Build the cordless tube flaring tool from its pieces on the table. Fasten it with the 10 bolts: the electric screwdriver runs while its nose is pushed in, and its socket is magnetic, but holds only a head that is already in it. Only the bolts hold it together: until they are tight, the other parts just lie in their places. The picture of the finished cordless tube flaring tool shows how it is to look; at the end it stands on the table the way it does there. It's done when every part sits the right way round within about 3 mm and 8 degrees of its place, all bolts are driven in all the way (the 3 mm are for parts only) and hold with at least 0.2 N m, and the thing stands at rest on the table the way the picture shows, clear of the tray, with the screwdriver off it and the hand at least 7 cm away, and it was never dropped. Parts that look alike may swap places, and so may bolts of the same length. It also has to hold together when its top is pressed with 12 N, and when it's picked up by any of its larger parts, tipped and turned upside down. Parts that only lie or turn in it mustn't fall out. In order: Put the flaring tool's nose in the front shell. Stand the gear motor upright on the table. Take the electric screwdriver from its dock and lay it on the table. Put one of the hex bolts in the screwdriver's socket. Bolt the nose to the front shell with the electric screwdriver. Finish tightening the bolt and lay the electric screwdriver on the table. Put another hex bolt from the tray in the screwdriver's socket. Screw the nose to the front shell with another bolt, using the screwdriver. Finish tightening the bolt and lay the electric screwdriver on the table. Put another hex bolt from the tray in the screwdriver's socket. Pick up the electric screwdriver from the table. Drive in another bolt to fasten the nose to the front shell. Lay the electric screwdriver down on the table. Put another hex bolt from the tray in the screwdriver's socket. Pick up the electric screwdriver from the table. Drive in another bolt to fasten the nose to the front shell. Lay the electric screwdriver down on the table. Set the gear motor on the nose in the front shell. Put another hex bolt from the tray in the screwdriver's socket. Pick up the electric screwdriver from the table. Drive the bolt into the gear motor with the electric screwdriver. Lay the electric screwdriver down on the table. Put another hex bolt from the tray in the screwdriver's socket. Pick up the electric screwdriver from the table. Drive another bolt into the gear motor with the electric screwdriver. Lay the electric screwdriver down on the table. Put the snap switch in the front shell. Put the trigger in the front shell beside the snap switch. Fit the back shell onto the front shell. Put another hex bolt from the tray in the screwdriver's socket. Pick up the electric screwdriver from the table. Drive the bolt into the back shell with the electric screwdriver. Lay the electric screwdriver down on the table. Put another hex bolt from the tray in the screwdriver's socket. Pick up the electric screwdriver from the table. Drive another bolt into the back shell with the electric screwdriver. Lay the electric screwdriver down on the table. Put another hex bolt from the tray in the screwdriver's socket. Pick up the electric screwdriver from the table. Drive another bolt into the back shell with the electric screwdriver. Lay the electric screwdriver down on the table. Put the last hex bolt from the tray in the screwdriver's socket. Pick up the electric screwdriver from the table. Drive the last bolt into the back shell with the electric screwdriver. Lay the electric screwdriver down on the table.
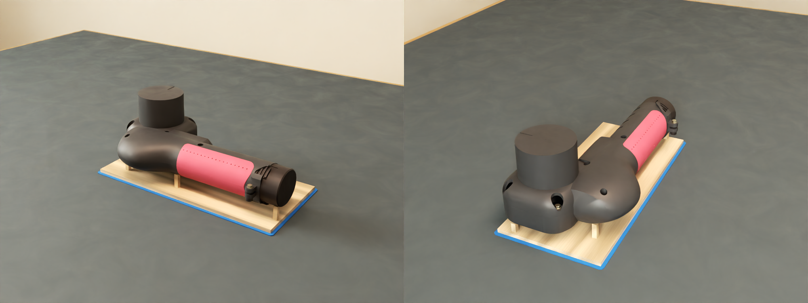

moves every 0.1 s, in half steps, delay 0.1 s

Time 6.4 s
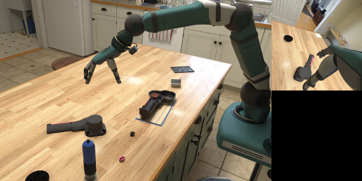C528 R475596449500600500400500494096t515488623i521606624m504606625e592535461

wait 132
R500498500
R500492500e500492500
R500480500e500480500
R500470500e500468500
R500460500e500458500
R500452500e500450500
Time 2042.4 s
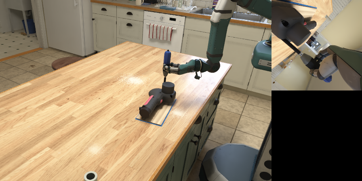C528 R547612534413498549451501413026t515526624i524567625m507567625e611521535

Rt506531488
hold
hold
hold
hold
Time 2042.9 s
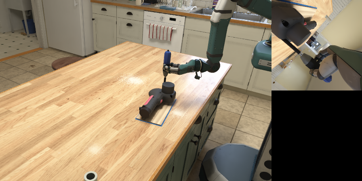C528 R547613535413498549451501413026t515526624i524567625m507567625e611521535

hold
hold
hold
hold
hold
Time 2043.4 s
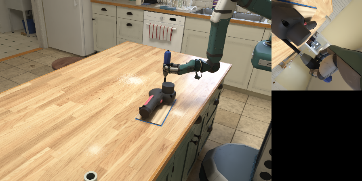C528 R547613535413498549451501413026t515526624i524567625m507567625e611521535

hold
hold
Rt506531488
R502508500
R502510500
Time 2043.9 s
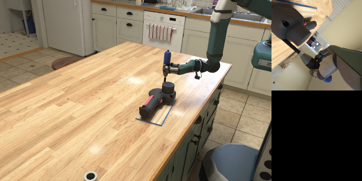C528 R547613535413498549451501413026t516526624i524566625m507567625e611521535

R502510500
R502510502
hold
hold
hold
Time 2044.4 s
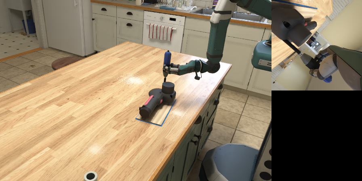C528 R547613535413498549451501413026t515526624i524566625m507567625e611521535

hold
Rt506533487m499487495
Rt506534487i498485495m499489496
Rm499487495
hold
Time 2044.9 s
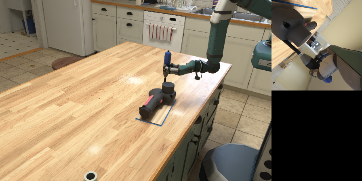C528 R547613535413498549451501413026t516525624i524566625m507566625e611521535

hold
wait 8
R500502500
R500496502
R500492502
R502494500
